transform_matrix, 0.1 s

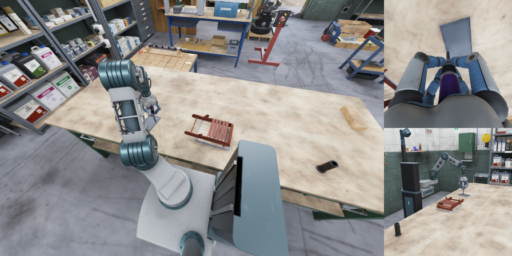R 383 -426 118, 2 0 -100, 31 -95 0, 20, tips 0 -19 155, 19 0 155, 0 20 155, -19 0 154. Base. Head -75 54. Camera -41 92 775, 15 -57 -81, -97 -26 0
matrix: 0.951 0.309 0.016 0.383 0.309 -0.951 0.004 -0.426 0.016 0.001 -1.000 0.118; gripper: 0.020; thumb: 0.000 -0.019 0.155; index: 0.019 0.000 0.155; middle: 0.000 0.020 0.155; ring: -0.019 0.000 0.154
base: 0.000 0.000 0.000
head: -1.310 0.942

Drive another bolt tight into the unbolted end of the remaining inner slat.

matrix: 0.951 0.310 0.016 0.382 0.310 -0.951 0.005 -0.425 0.017 0.000 -1.000 0.117; gripper: 0.005; thumb: 0.001 0.005 0.141; index: -0.020 -0.005 0.126; middle: 0.005 -0.016 0.129; ring: 0.014 -0.006 0.132
